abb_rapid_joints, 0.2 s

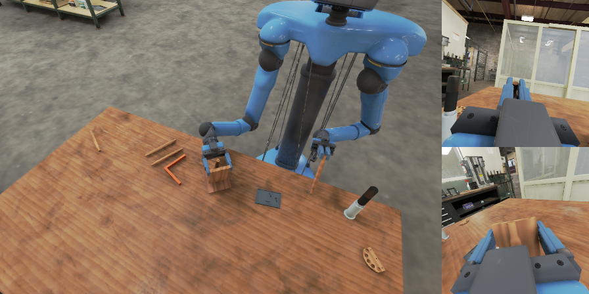R joints 27 9 112 73 -75 -57, 589 -242 942, 75 66 -11, 66 -75 0, 86. L joints -45 -35 137 -110 -51 93, 374 134 991, 91 9 41, 11 -99 -3, 13. Torso joints 527. Base. Camera 1079 2 1724, -59 -28 -76, -43 90 -1
T_ROB_R: MoveAbsJ [26.6,8.7,111.5,72.7,-74.9,-56.6], vmax, fine, tool0;
T_ROB_R: g_MoveTo 86.4;
T_ROB_L: MoveAbsJ [-45.4,-35.0,136.6,-110.1,-50.6,93.0], vmax, fine, tool0;
T_ROB_L: g_MoveTo 13.3;
Set_torso [526.6];
Set_base [0.0,0.0,0.0];

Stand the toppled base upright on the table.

T_ROB_R: MoveAbsJ [29.8,6.2,109.7,81.7,-73.3,-63.3], vmax, fine, tool0;
T_ROB_R: g_MoveTo 76.4;
T_ROB_L: MoveAbsJ [-45.4,-35.0,136.6,-110.1,-50.7,93.1], vmax, fine, tool0;
T_ROB_L: g_MoveTo 0.1;
Set_base [0.0,0.1,0.0];
